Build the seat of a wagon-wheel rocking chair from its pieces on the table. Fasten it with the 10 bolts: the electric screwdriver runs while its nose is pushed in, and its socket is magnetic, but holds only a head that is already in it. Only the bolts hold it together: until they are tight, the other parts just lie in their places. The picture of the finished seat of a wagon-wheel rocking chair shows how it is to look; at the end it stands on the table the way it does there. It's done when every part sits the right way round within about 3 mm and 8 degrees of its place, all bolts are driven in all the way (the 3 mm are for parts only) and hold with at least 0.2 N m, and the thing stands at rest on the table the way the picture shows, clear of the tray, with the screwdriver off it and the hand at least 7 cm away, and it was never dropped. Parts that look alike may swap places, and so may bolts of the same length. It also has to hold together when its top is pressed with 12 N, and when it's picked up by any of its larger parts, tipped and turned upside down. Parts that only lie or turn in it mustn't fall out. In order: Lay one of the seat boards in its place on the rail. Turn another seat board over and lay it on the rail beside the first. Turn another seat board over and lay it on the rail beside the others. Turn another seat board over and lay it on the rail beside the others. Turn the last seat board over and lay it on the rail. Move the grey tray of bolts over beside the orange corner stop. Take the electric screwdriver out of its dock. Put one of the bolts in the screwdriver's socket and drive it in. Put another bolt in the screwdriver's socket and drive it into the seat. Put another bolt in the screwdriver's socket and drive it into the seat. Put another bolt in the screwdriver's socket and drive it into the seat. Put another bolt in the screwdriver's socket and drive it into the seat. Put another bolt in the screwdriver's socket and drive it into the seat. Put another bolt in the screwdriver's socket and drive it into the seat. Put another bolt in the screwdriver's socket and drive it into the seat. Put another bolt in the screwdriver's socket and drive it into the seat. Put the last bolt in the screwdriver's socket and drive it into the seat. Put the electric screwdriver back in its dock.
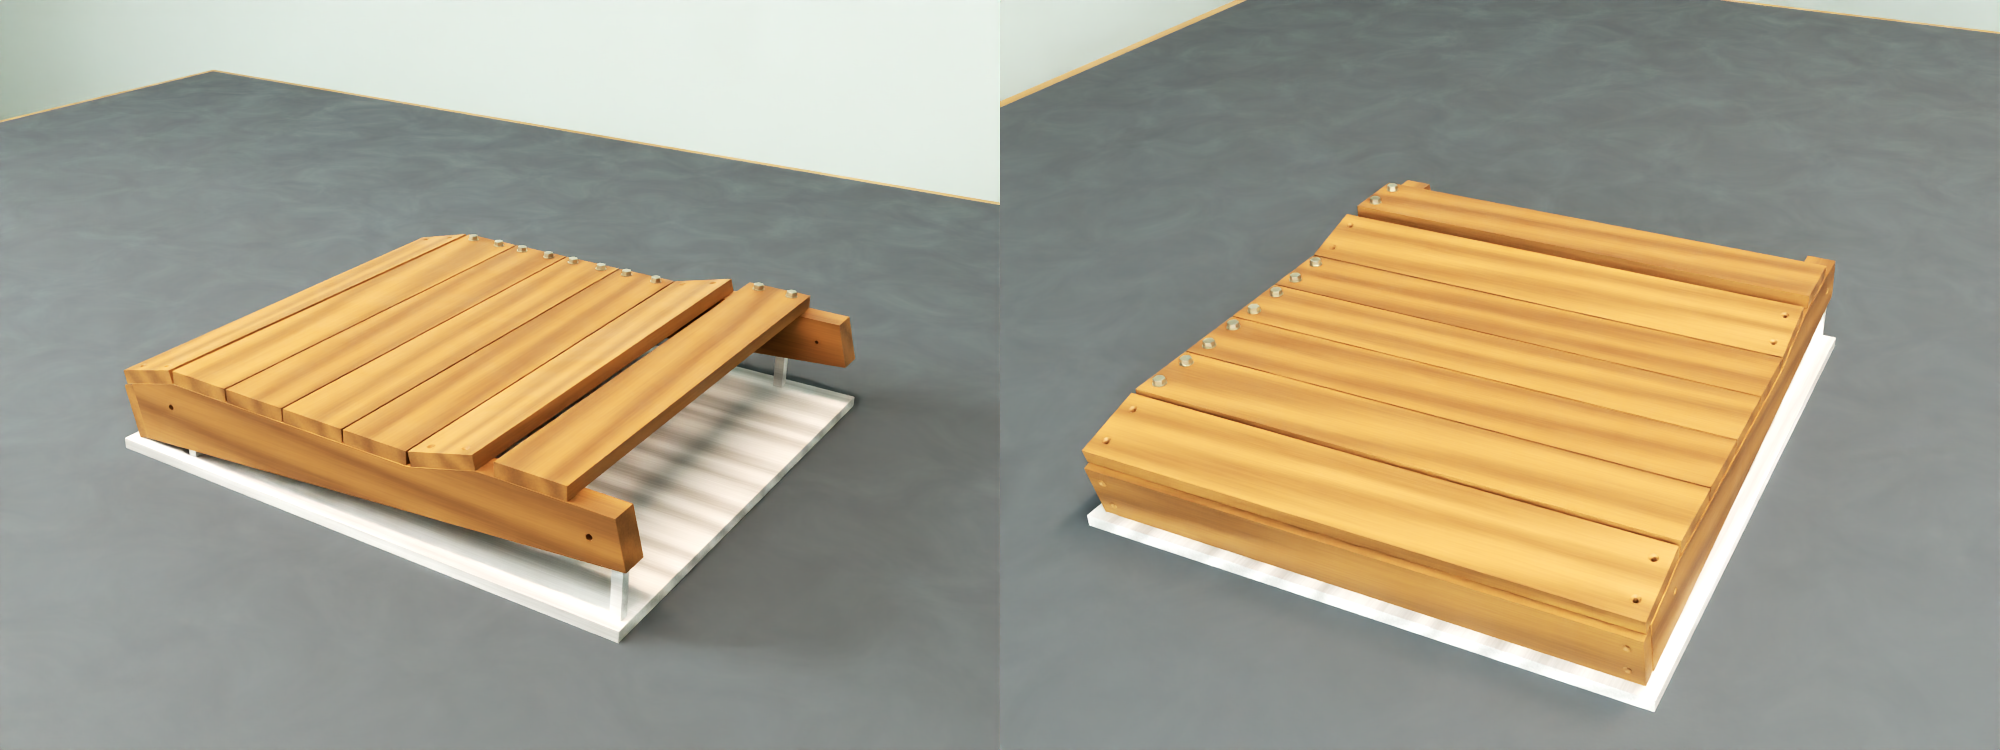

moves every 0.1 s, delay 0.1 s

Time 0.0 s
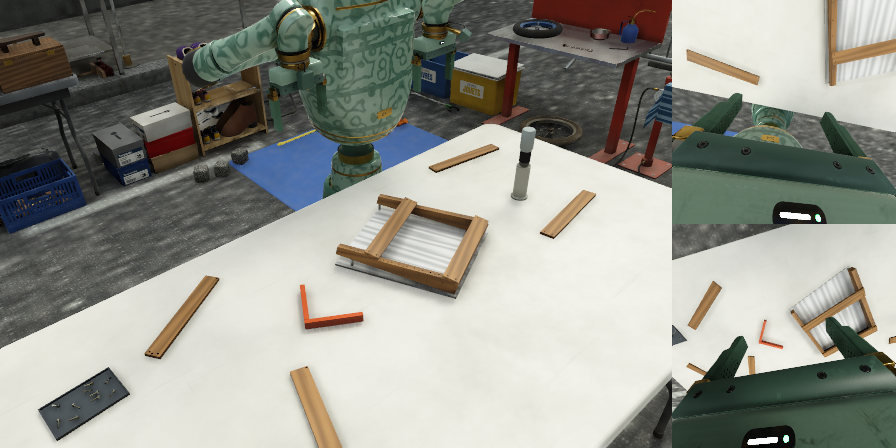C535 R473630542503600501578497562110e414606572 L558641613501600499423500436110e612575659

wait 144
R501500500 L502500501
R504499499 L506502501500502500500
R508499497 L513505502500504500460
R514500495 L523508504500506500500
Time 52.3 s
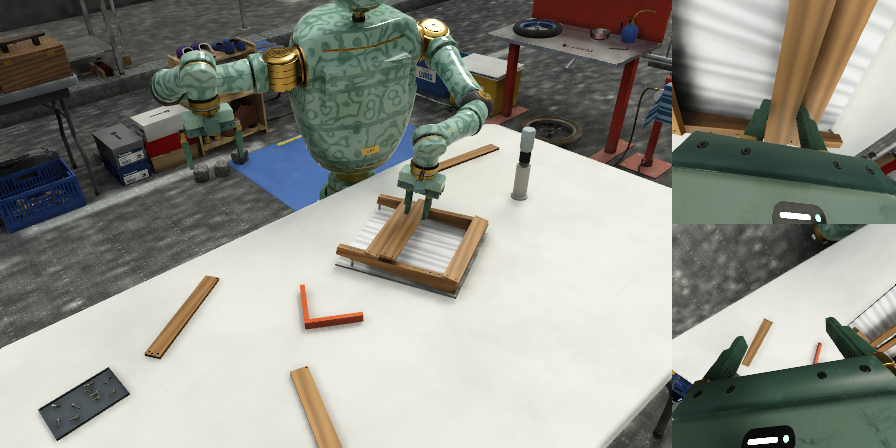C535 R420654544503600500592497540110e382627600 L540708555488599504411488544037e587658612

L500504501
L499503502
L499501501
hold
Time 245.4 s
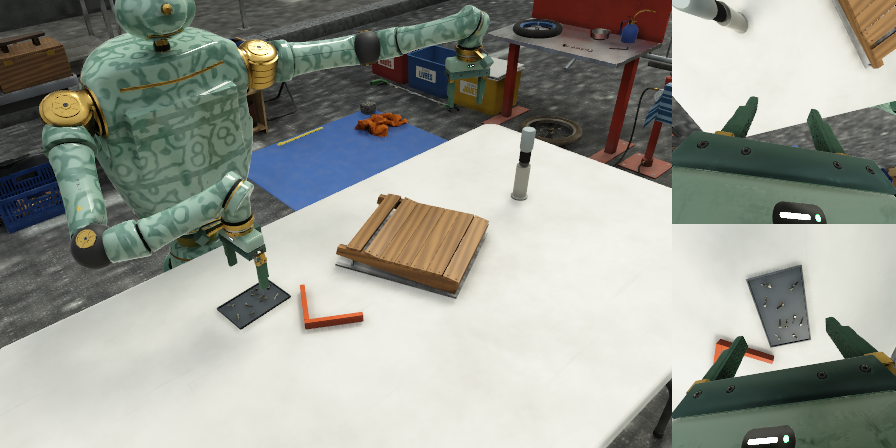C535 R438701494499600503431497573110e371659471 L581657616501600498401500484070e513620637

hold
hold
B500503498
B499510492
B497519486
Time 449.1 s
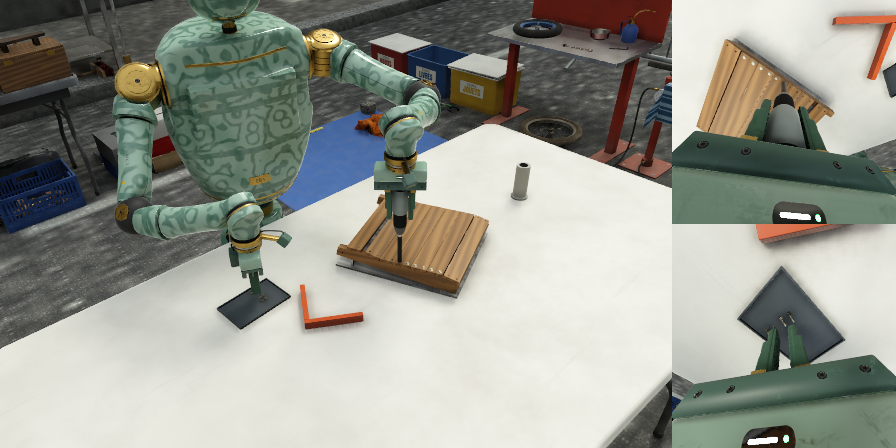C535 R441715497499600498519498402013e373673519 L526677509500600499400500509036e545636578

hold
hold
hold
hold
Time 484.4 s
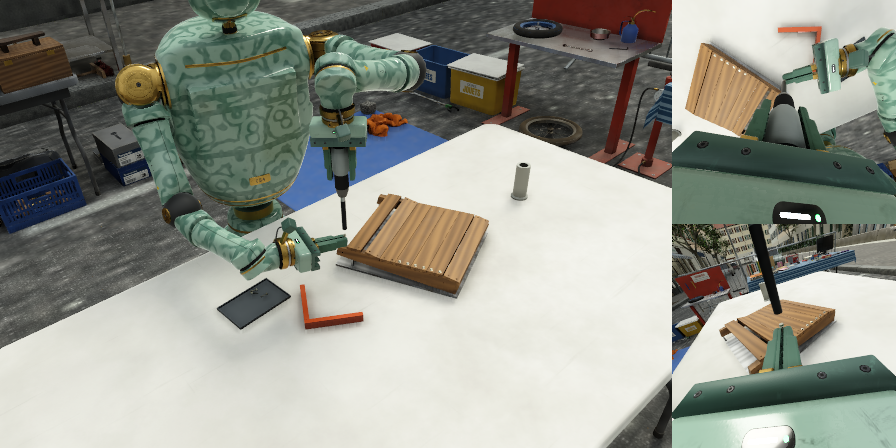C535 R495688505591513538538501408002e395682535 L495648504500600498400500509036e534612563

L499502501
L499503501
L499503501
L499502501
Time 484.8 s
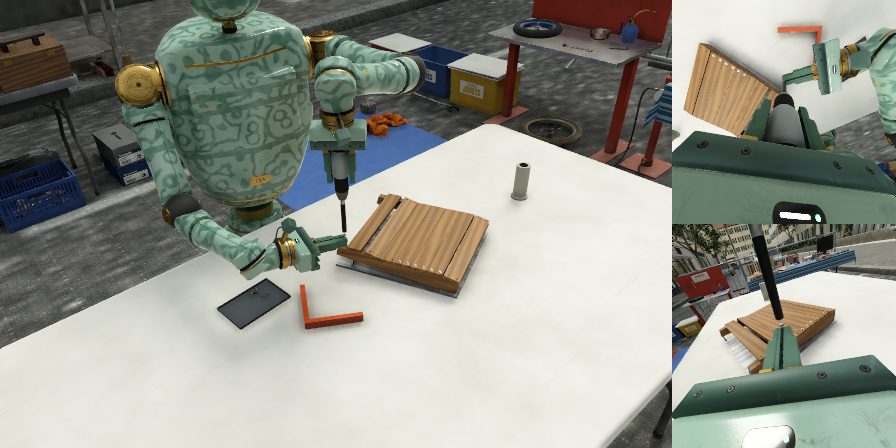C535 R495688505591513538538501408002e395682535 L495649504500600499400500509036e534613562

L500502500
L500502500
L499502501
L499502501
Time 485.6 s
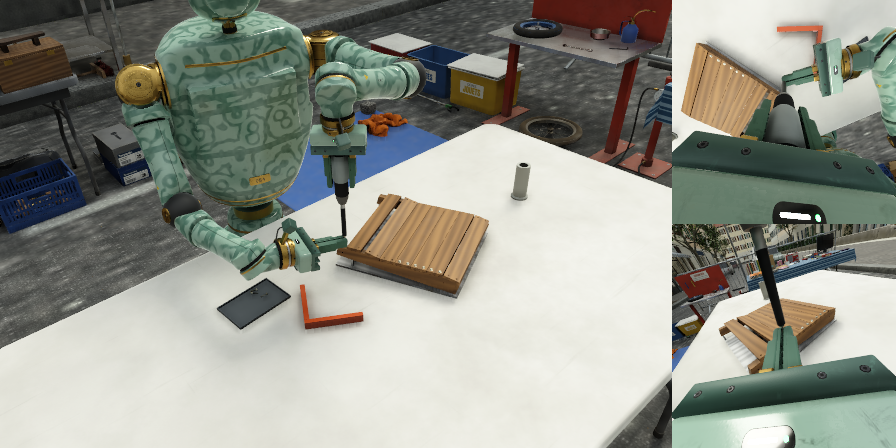C535 R495689505591514538539501408002e395682535 L495652504500600498400500509036e534615562

L499503499
L500502500
L502502501
L501502503
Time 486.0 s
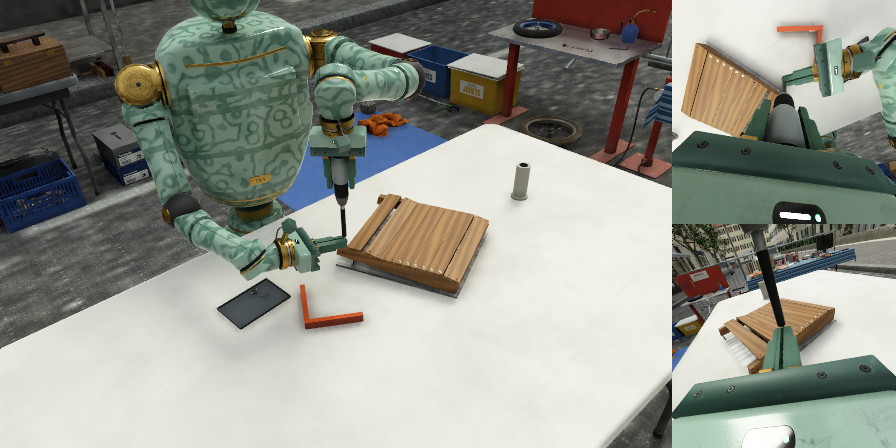C535 R495689505591514538538501408002e395682535 L495652504500600499400500509036e534616562

L500502503
L498502502
L497502500
L498503500
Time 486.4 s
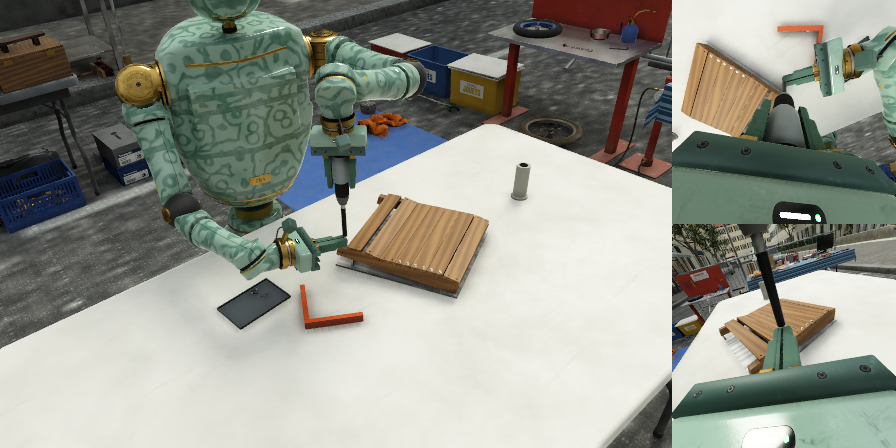C535 R495689505591513538539501408001e395682535 L495652505500600498400500509036e534616563

L499504500
L499504501
L499503501
hold
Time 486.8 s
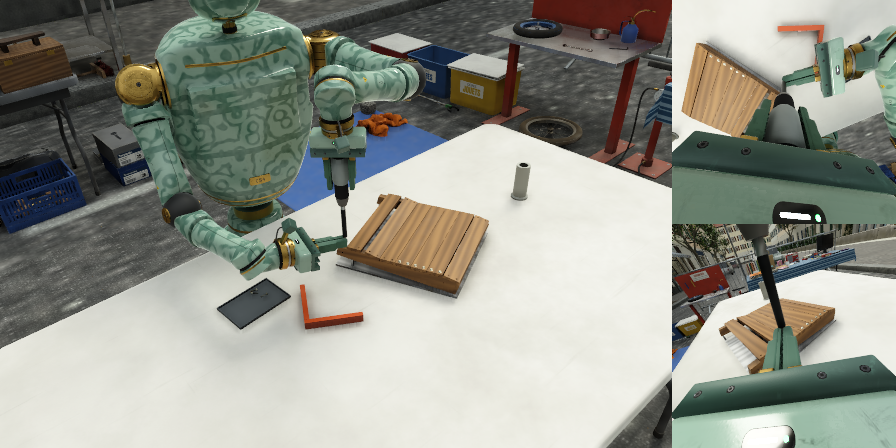C535 R495689505591513538538501408001e395682535 L494653504501600499400501509036e534616562

hold
L499498500
L499495500
hold
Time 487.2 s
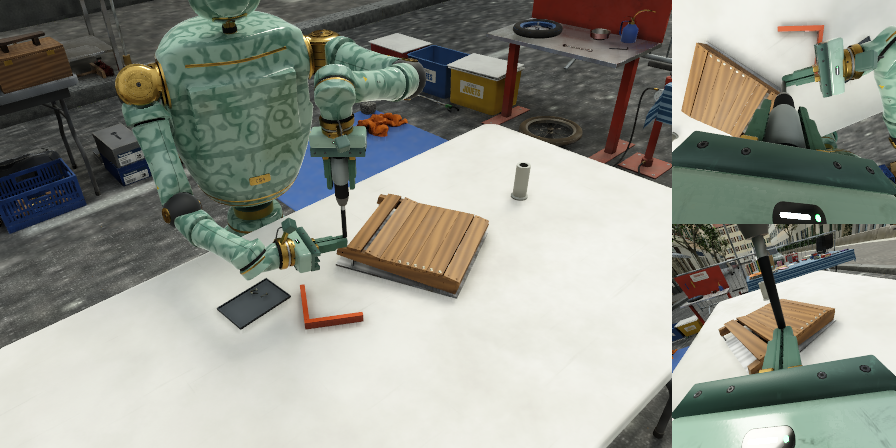C535 R495688505592513538538501408002e395682535 L495652504500600499400501509036e534616562

hold
hold
hold
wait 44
R500500501500500500514
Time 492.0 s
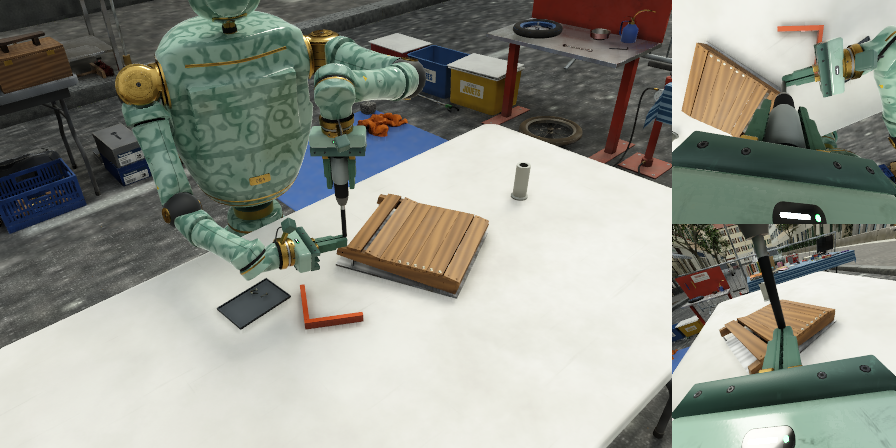C535 R495688505592513538538501408002e395682535 L494652504500600499400500509036e534616562

R500500501500500500512
hold
R500499500
hold
hold
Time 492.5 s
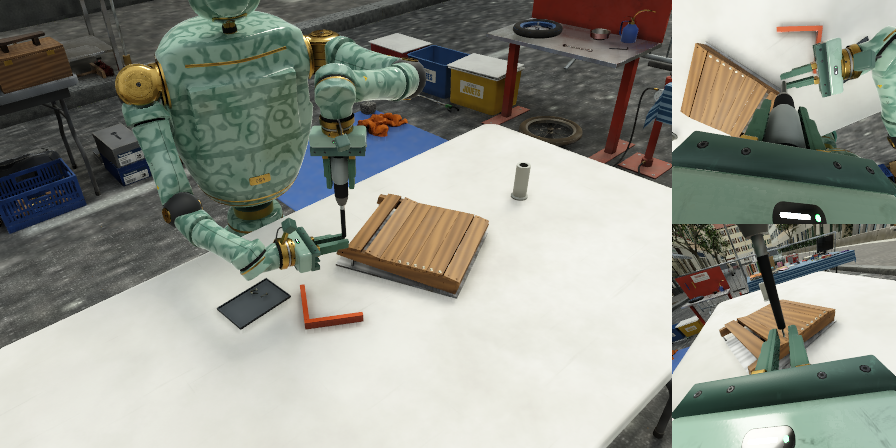C535 R495688505592513538538501408014e395682535 L494652504500600498400500509036e534616562

hold
L500495501
L500492501
R497499500 L502490501
R493500498 L505489502
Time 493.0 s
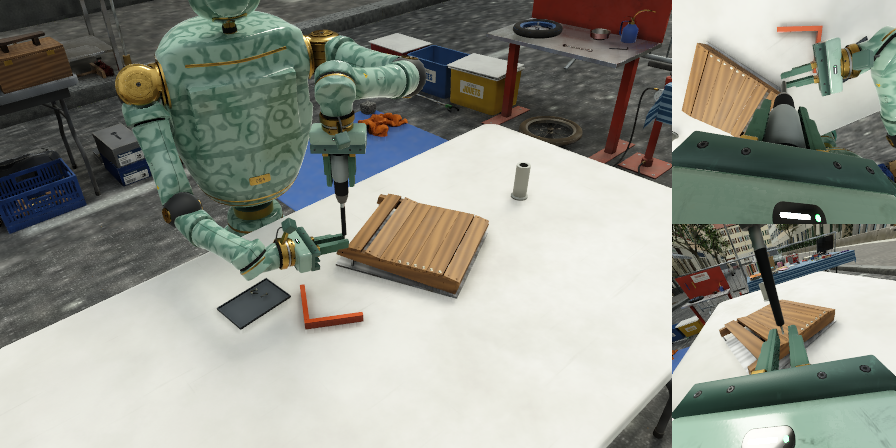C535 R495688505591513538538501408014e395682535 L495651504500600498400500509036e534615562

R488501496498500502500 L512493504
R483502494495500506496 L520500506
R477506493492499510500 L527510508
R472510493488499514500e477500490 L533519510e517521517
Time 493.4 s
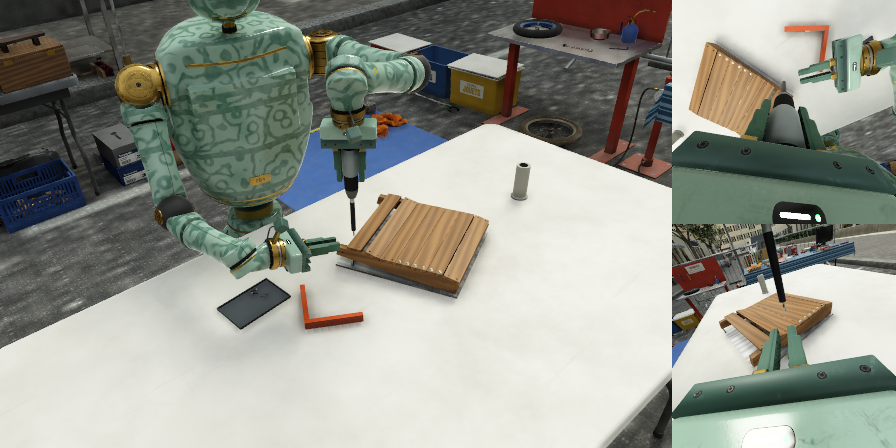C535 R489689503590521537538499408009e390682534 L501650506500600498400500509036e537614565

R470514494485498518500 L535524511
R469517494483497521500 L534525511
R468518494483496522500 L528523509
R467518495483495522500 L522519508
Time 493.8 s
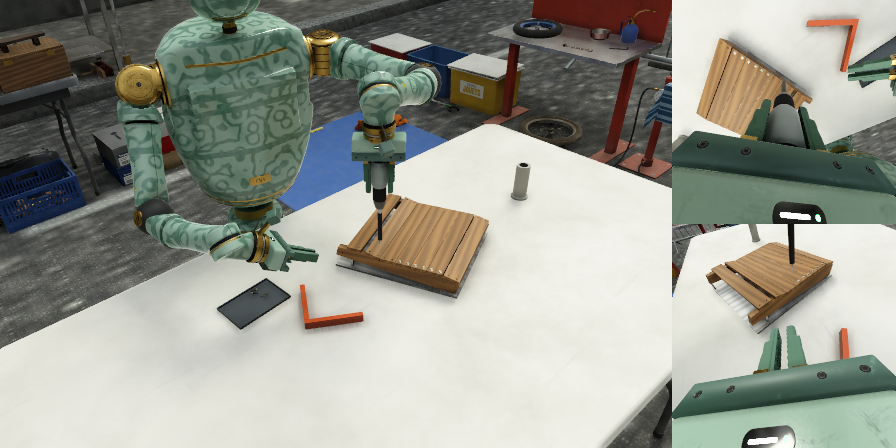C535 R475696500579553532543490410009e379681529 L517661510499600498400500509036e544623573

R466517495483494523500e485488484 L514513505
R465517495484494524500 L507508503
R465517494484494524500 L502503501
R465516493485493524500 L500500501
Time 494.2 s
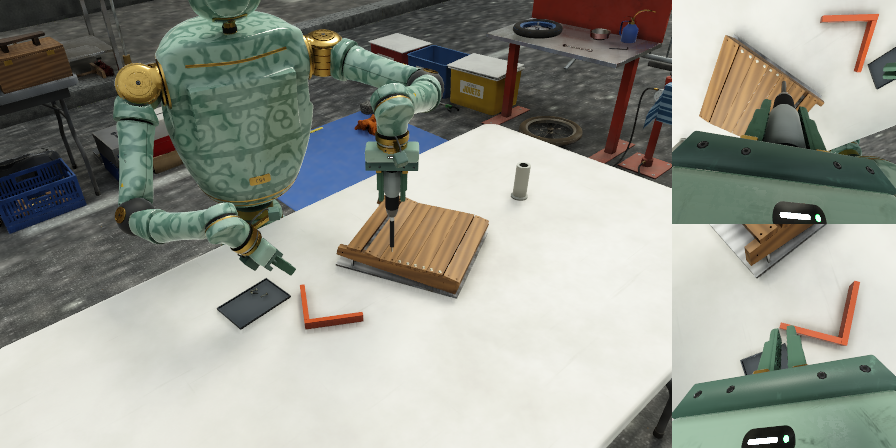C535 R460704498552583520554486417009e372676522 L522666511500600498400500509036e547628577

R466515494486492524500
R468515494487493523500
R472513495489494521500e503493493
R477511496491495518500
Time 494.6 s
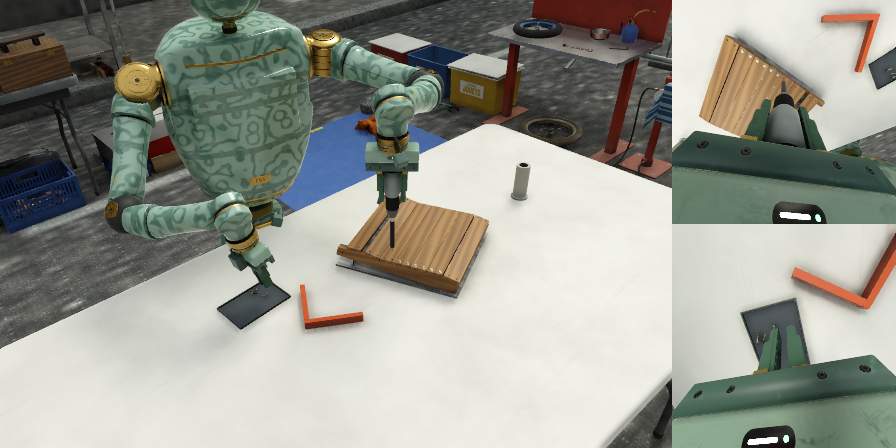C535 R446711496518598505566491426009e369670516 L522667511500600498400500509036e547629578

R485509498494496512500
R492507500497497507500
R497504501499499504500
hold
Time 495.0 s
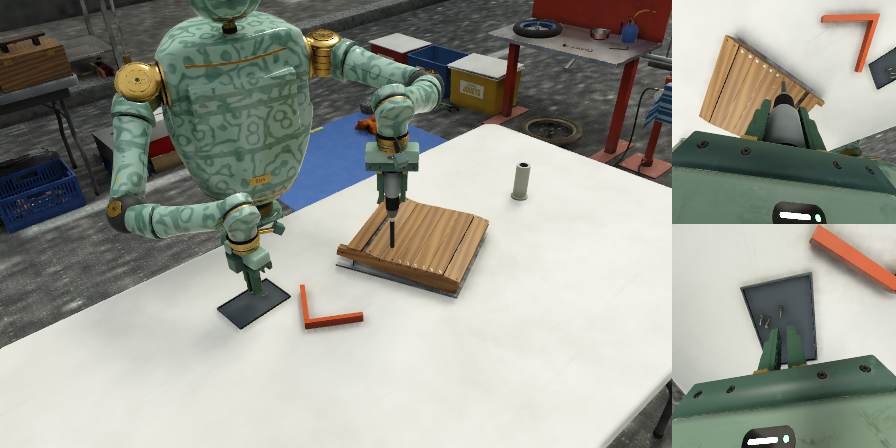C535 R440715495502600498571497430009e370669515 L522667511500600498400500509036e547629578

hold
hold
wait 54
R500501501 L500500500
R502504504 L500502500
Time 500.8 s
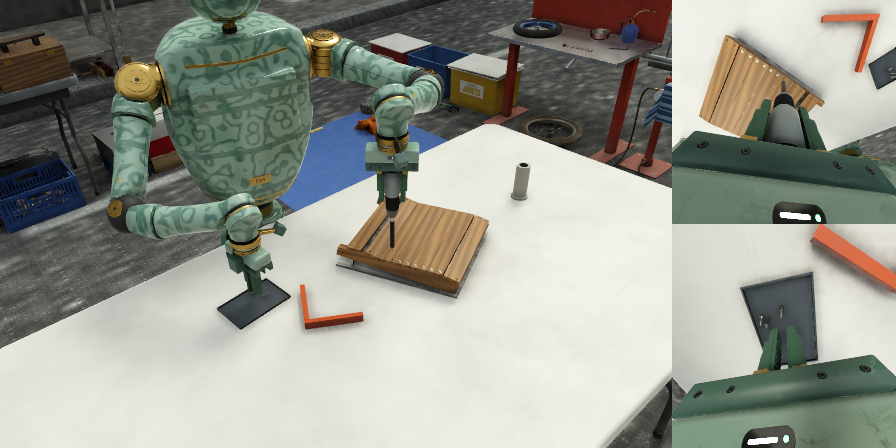C535 R440715495501600498571498430009e371669514 L522667511500600498400500509036e547629578

R505508506499501500500 L499505501
R506511507 L499509501
R504511506500501500500 L500509501
R502508503 L500507501
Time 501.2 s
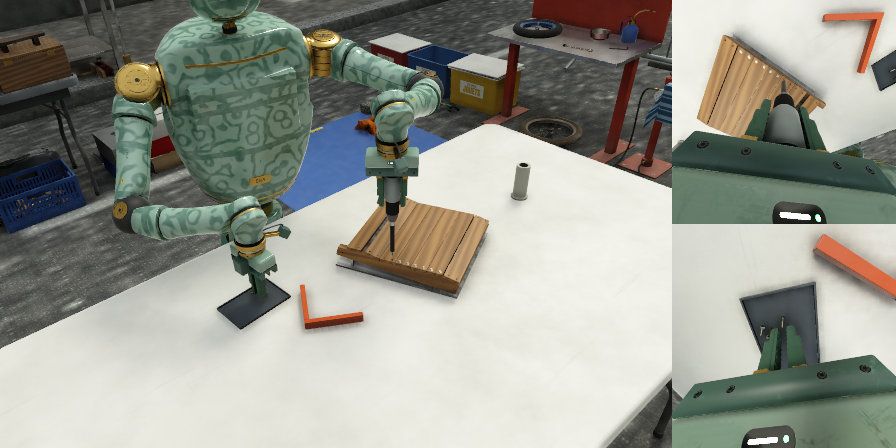C535 R443719497501600498570498429009e373671516 L522670511500600498400500509036e547631578

R501505501 L501504500
R500503501 L502503500
R499503500 L501502501
R499503500 L497500503
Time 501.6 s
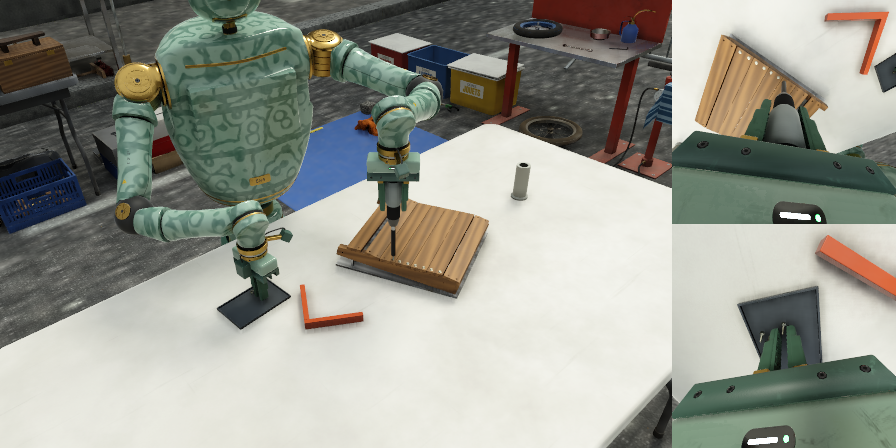C535 R443721498501600498570498429009e373672517 L523673511500600498400500509036e547633578

R500502500 L496500502
R500501501 L497500498
L500500497
L503499500
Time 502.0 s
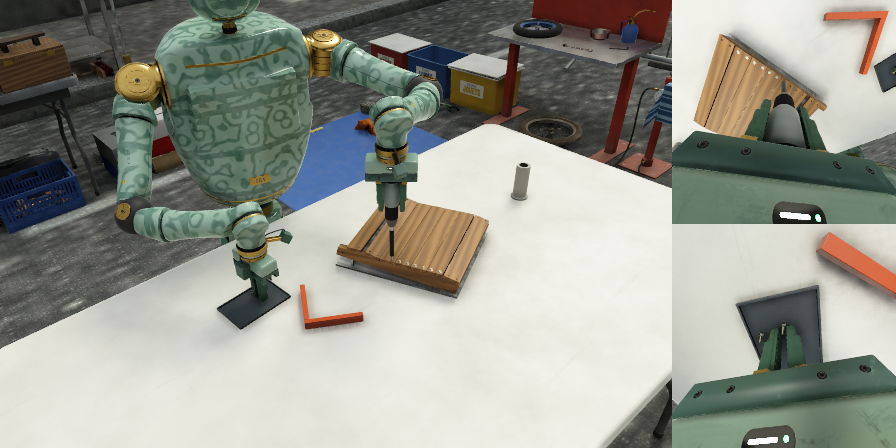C535 R443722497501600497570498429009e373672517 L522673511500600499400500509036e546633578

L502498503
L498499503
L497499501
L499499498
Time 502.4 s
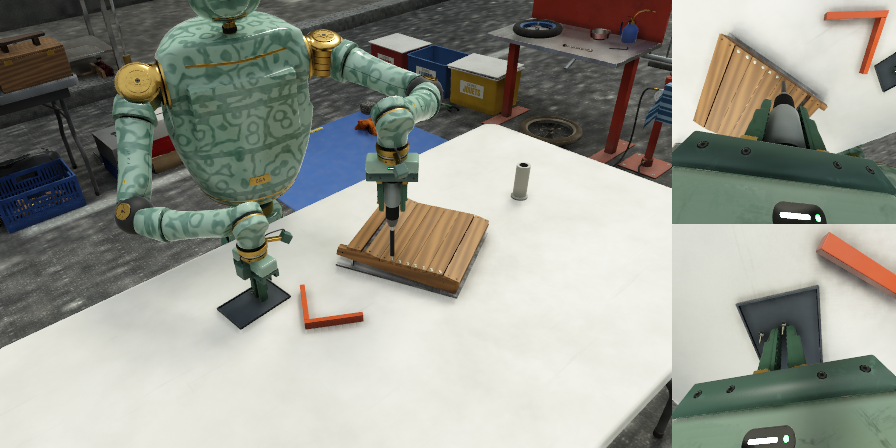C535 R443722497501600497570498429009e373672517 L522673512500600498400500509036e547633579

L501499498e497504498
L501499502
L500499504
L500500501
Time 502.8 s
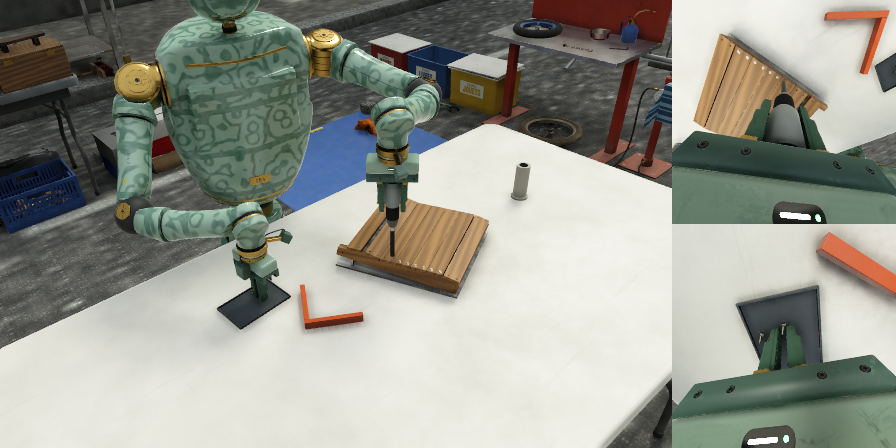C535 R443722497501600497570498429009e373672518 L522673512500600498400500509036e546634578

L500501499
hold
hold
hold
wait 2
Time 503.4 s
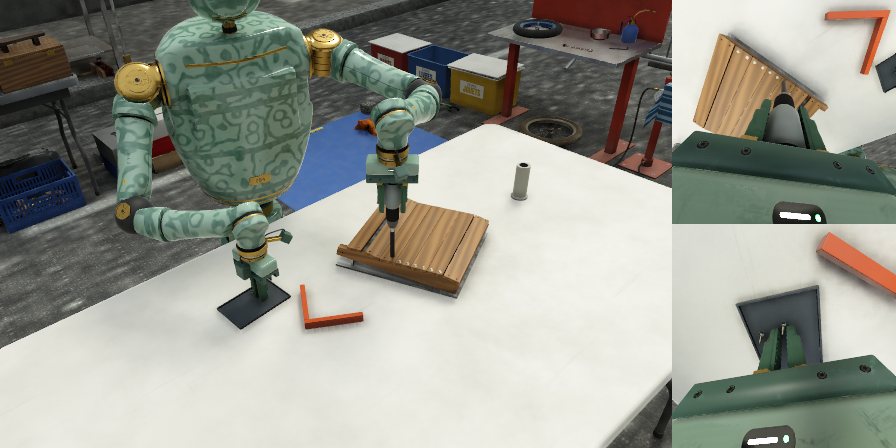C535 R443722497501600497570498429009e373672518 L522674511500600498400500509036e546634578

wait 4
R500501501500500500497
L500501500
L500503500
L499504500
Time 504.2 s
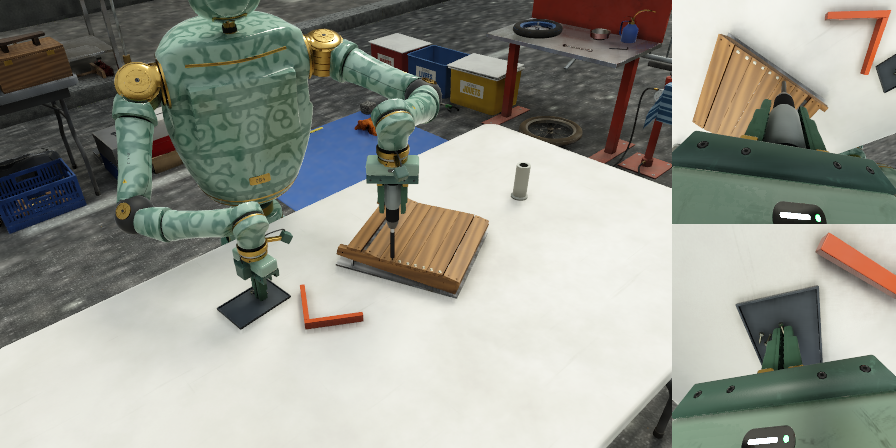C535 R443722497501600497570497429003e373672518 L522675511500600498400500509036e546635578

R500500501500500500495 L499504500
L500506500
L500505500
L500504501
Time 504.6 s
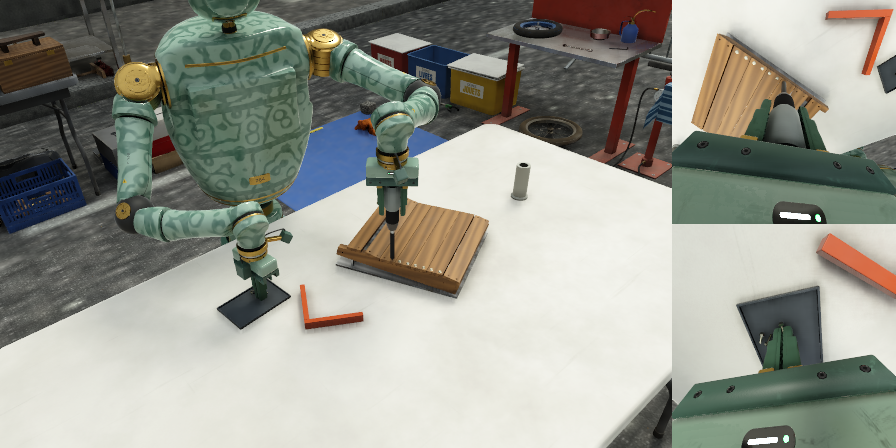C535 R443722498501600497570497429001e374672518 L522676511500600499400500509036e546635578

L500504501
R500497500501500499500
R501493500 L500504500
R505487500502502495500
